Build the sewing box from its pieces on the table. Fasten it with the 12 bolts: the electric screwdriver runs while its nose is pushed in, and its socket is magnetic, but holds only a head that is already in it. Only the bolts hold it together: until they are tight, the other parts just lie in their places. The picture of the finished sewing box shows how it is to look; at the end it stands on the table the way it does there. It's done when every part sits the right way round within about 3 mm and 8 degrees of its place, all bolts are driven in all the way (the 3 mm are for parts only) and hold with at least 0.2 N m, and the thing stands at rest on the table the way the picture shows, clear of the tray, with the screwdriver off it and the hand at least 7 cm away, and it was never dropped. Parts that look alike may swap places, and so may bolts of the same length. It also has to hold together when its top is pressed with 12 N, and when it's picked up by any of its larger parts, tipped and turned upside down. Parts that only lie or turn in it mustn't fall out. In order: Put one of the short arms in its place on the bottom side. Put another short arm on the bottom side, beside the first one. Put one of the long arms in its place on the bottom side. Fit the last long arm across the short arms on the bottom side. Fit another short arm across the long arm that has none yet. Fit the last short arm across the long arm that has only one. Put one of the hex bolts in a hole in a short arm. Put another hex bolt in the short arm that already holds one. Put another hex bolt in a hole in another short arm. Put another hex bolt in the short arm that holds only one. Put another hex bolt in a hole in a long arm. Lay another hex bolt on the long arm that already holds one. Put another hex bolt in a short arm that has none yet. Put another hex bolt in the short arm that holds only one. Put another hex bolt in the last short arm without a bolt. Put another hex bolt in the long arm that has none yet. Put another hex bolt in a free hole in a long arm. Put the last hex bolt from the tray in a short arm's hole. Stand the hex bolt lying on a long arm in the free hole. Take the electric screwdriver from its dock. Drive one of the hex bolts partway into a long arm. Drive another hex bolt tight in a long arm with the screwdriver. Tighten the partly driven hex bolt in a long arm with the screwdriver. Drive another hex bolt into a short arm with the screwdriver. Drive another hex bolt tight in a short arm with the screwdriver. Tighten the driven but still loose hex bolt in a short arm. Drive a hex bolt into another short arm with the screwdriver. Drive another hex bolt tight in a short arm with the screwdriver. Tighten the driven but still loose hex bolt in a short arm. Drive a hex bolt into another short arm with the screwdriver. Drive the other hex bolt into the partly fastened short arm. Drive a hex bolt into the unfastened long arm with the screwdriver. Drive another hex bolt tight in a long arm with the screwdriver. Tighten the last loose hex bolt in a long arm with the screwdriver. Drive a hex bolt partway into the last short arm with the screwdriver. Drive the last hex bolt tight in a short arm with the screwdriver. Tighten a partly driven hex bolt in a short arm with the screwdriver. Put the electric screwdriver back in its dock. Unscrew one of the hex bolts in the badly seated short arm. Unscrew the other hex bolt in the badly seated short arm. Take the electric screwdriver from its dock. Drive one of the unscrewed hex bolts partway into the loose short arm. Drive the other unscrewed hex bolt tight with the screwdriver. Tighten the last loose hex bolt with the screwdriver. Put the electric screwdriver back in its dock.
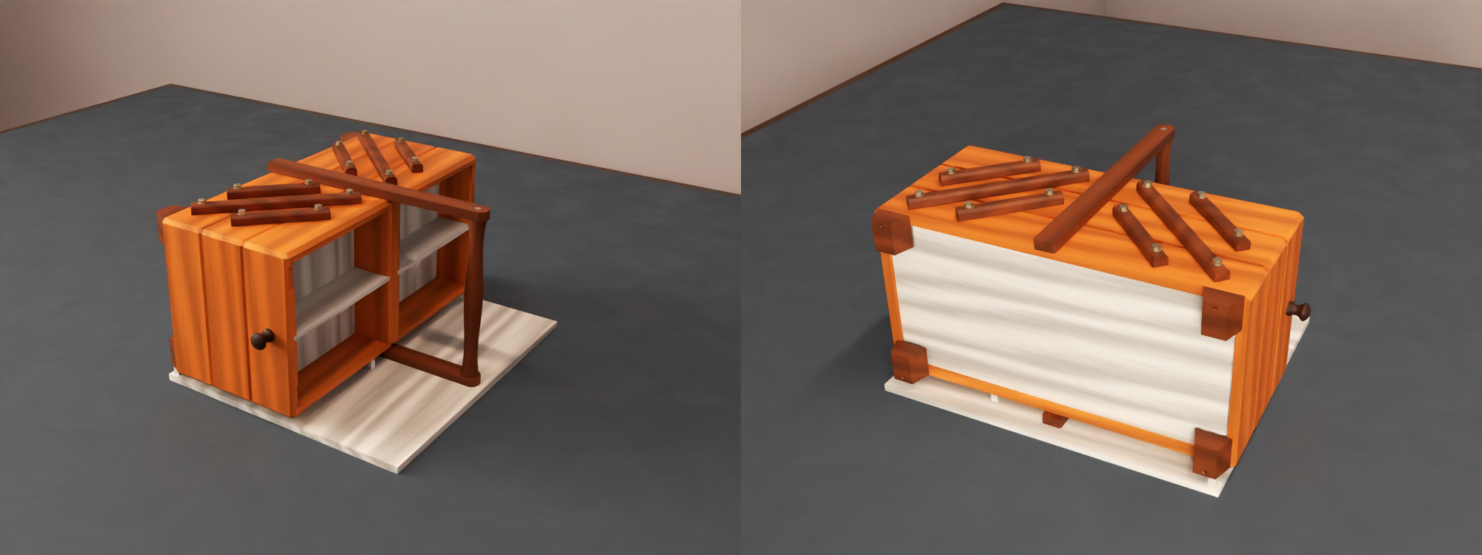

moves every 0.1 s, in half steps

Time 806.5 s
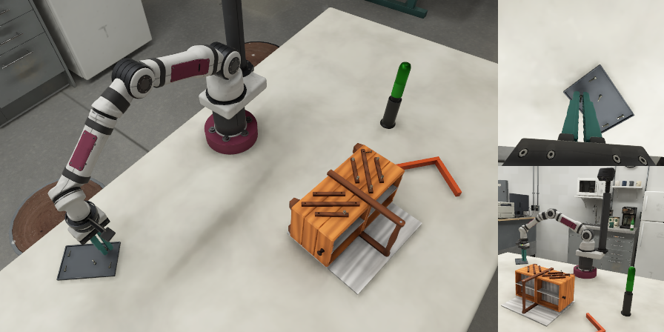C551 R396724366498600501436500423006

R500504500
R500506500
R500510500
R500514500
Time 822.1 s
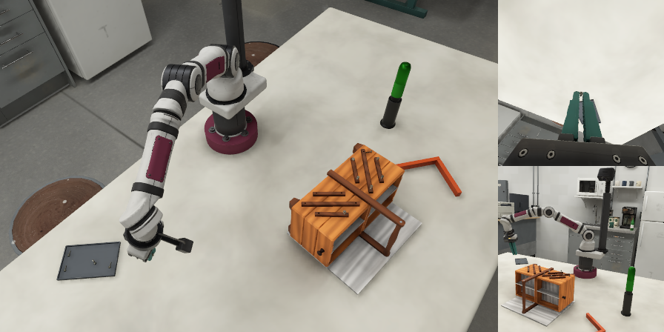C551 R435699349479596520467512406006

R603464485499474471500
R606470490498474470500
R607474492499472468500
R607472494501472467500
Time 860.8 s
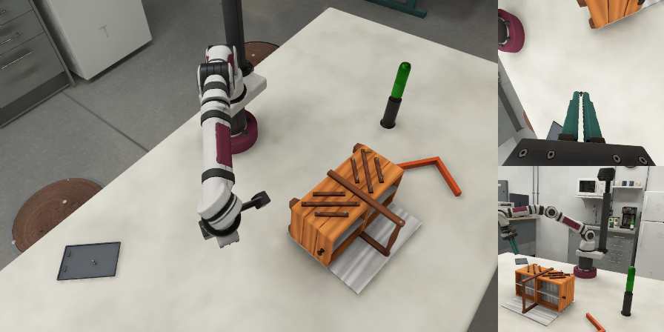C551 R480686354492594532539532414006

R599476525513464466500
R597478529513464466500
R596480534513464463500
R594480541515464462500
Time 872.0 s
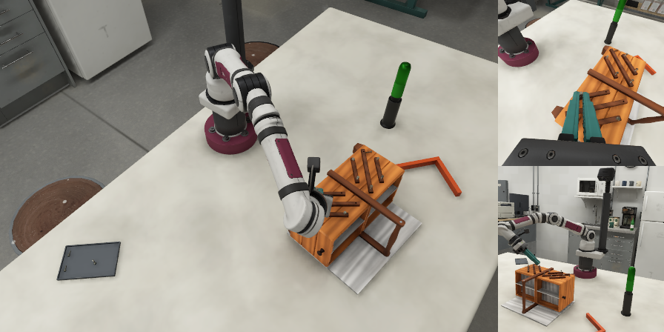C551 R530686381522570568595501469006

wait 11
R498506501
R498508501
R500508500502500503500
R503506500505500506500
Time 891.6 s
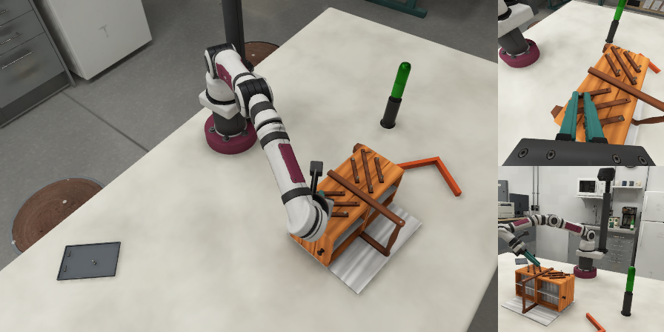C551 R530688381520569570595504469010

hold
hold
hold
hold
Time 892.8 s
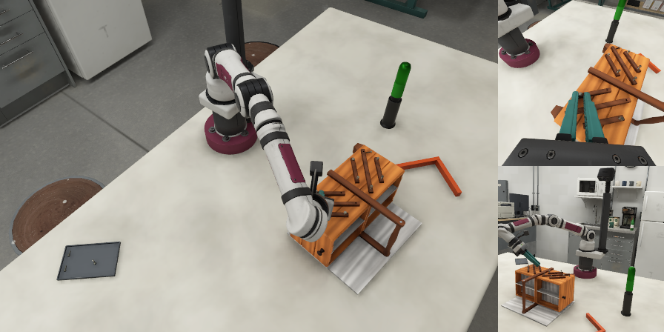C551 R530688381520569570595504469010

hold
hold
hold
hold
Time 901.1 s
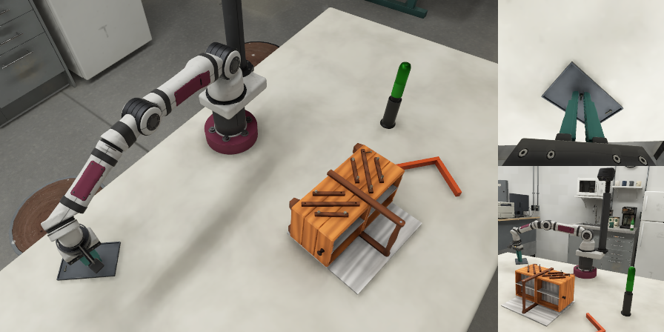C551 R388728358487598514424499435010

hold
hold
R500500500500500500496
hold
hold
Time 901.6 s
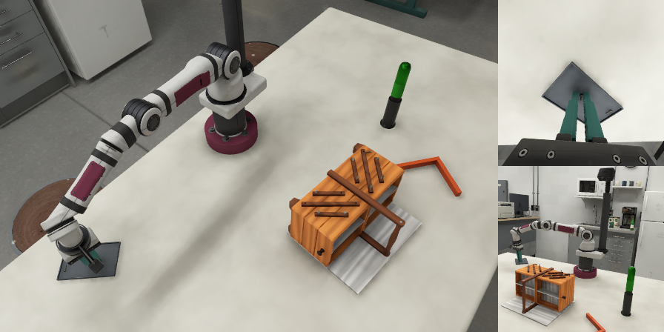C551 R388728358487598514424500435006

hold
R500500500500500500497
hold
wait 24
R500498500
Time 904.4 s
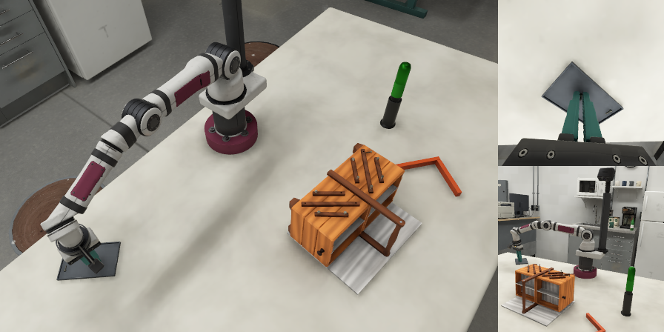C551 R388728358487598514424500435006

R500492497
R504482495499498498500
R513472493499496498500
R528460487498494494500
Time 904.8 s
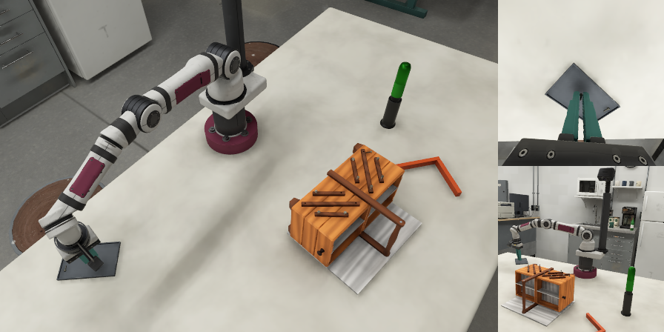C551 R390723357488598513426500433006

R544452478497488490500
R558446475496482488500
R574442473495478484500
R589446470495474479500
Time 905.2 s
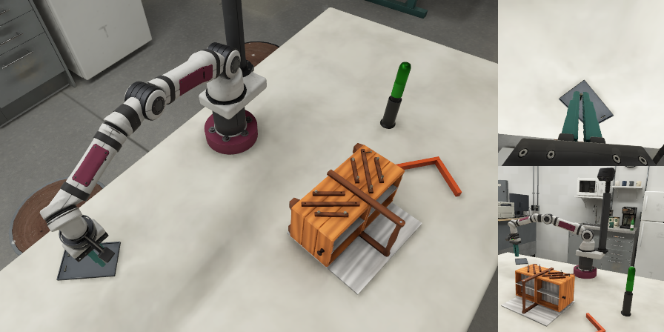C551 R404711352496600509436504423006

R597454467495474479500
R601456472494472477500
R601456476495472476500
R600458482494470475500
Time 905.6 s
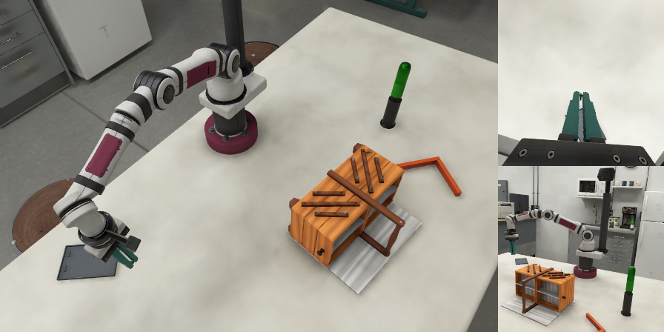C551 R425702346510599506454510412006

R603462485496470474500
R603464489496470474500
R604466494495470472500
R604468501495470472500
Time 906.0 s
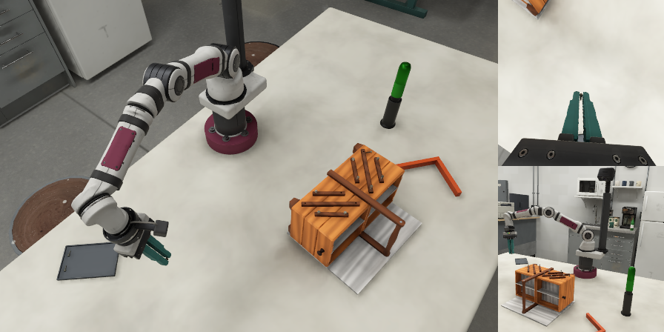C551 R447694344527596506477513403006

R606470507496470471500
R607470512495470469500
R606470517495472469500
R605472523497472468500
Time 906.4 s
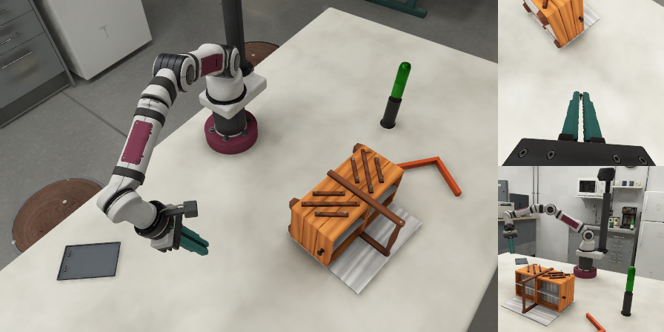C551 R469688347544589510501511401006

R604474528497470465500
R604476531499472464500
R605478535499472464500
R605478540500474463500
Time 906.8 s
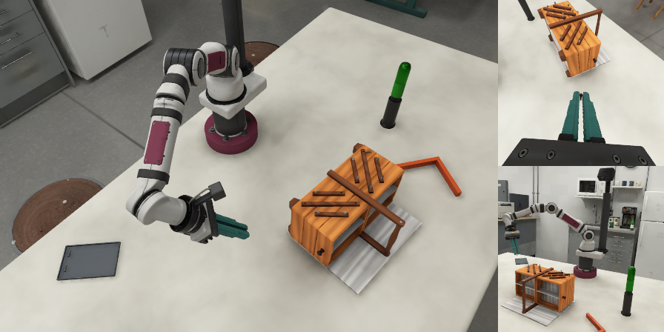C551 R492683354562576520524506403006

R603476544504476460500
R600480549505476459500
R593488554507478458500
R585496557511482460500
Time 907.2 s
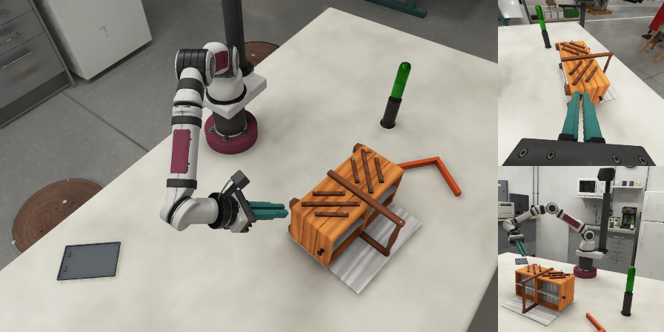C551 R512680365576555534541501409006

R574506551513486463500
R555516542513492471500
R538520532512496479500
R521522522508498487500
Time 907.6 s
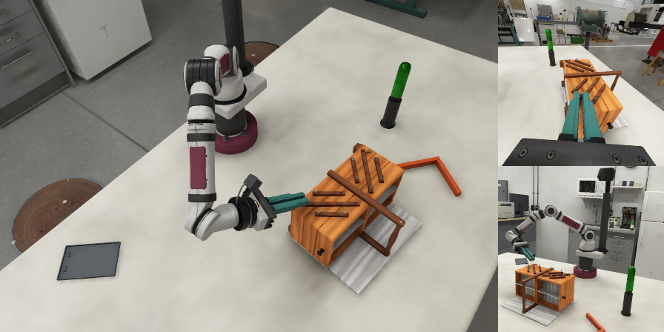C551 R523683373583537543546500411006

R510518510
R502510503502498499500
hold
R500500500500500500500
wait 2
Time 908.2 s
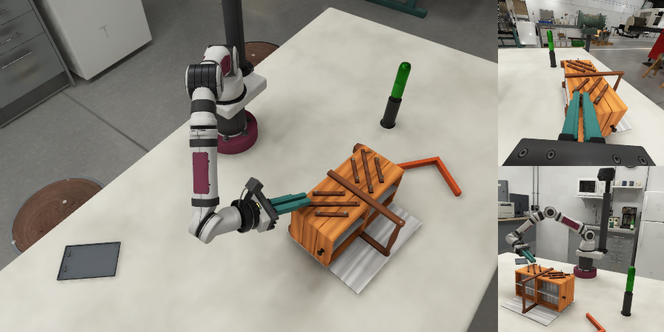C551 R523685374583535544546500411006

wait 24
R497500500501500502500
R494498499501500504500
R494500499502500506500
R498504501
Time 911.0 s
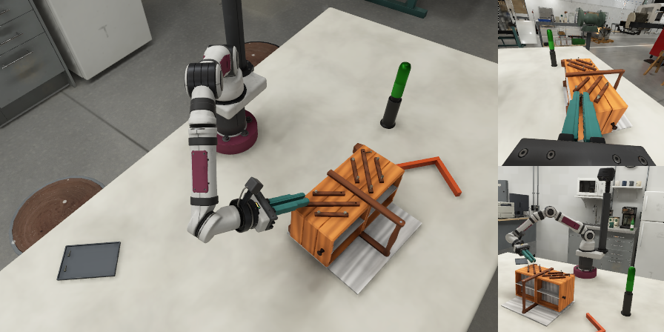C551 R522685374582537544546503411006

hold
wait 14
R502500499499500498500
hold
hold
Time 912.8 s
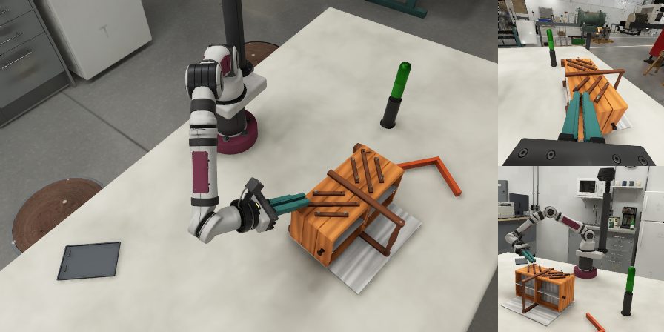C551 R523685374582537544546502411006

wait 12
R500504500
R500508500
R498508501498500501500
R498506501496500501500
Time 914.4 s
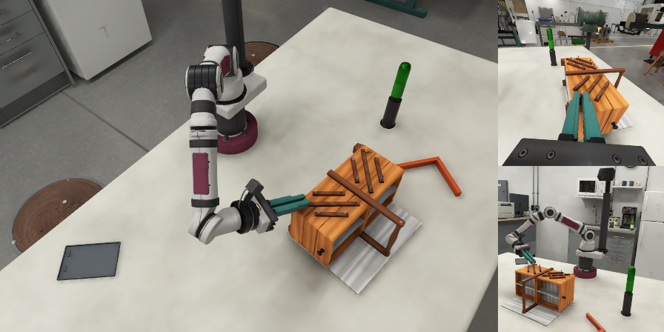C551 R523686374582537544546502411006

R498504501496500501500
hold
R498500501498500501500
hold
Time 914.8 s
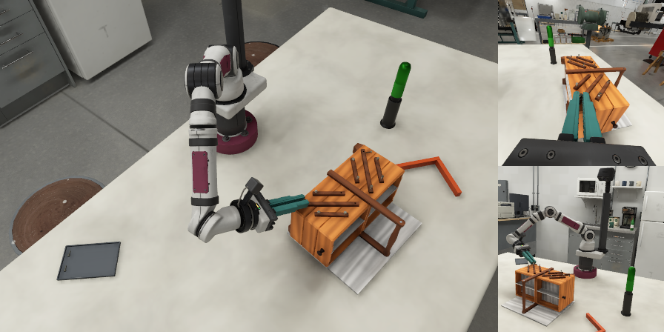C551 R522687374582538543546500411006

R500500500
hold
hold
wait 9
R500500500503500498500
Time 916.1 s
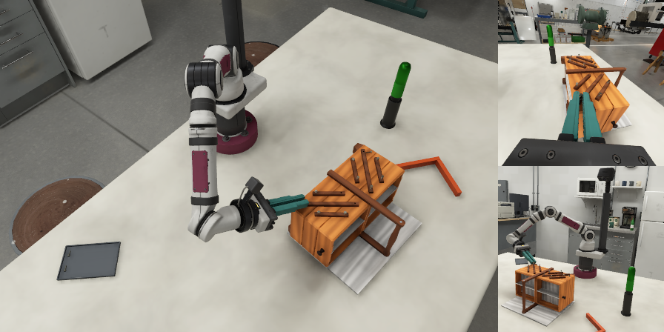C551 R523687374582538543546500411006

R502500499507500493500
R502500499507500493500
hold
hold
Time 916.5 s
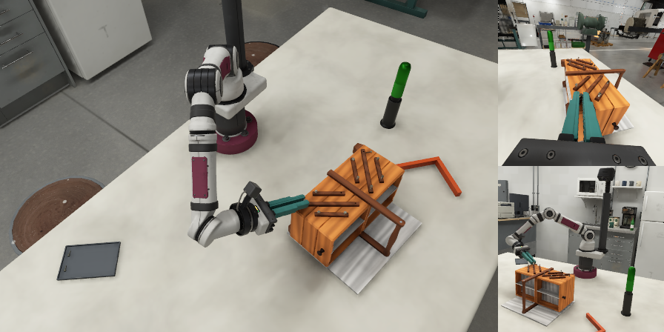C551 R523687374583534544546502411006

hold
hold
hold
hold
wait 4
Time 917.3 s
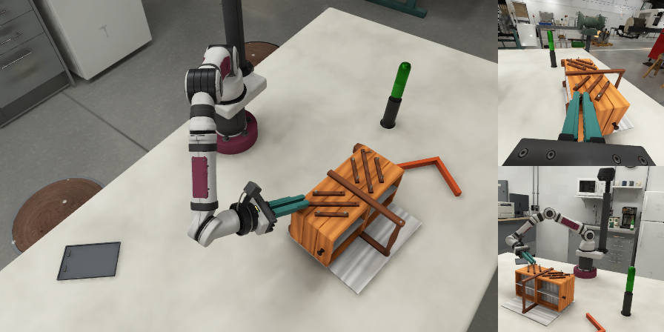C551 R523687374583534544546502411006

hold
hold
R500500500500500500504
hold
hold
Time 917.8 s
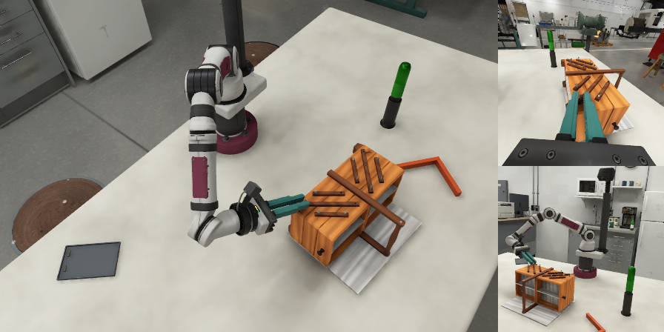C551 R523687374583534544546502411010

hold
hold
hold
hold
hold
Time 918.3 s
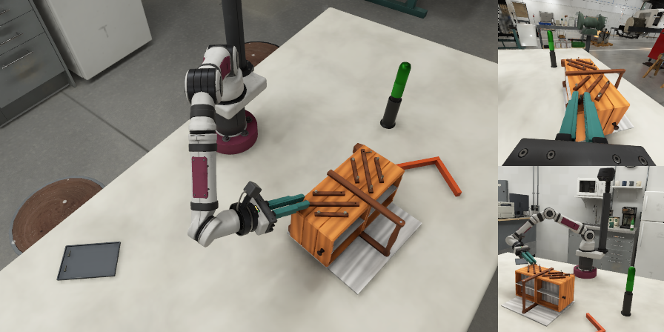C551 R523687374583534544546502411010

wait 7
R500498500
R500492500
R500484500
R495478496497502502500
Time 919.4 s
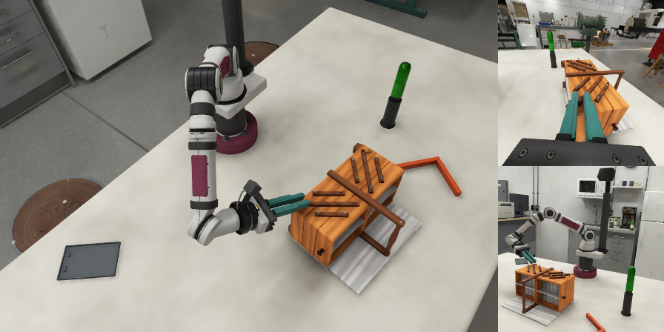C551 R523685374583534544546502411010

R485472486496504508500
R471470474493506515500
R455476461492510523500
R436484450493516532500
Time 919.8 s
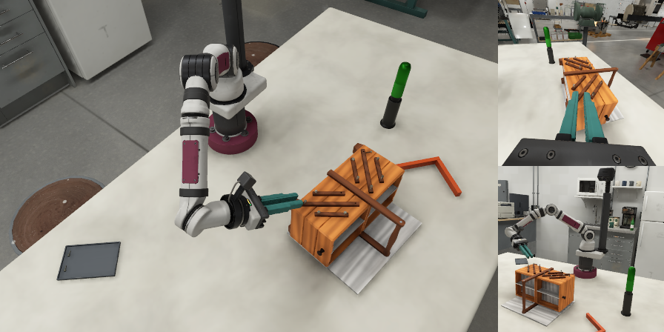C551 R518680370582542539543502410010

R422492443494522536500
R411502441496526540500
R406508445501530539500
R402510450503532538500
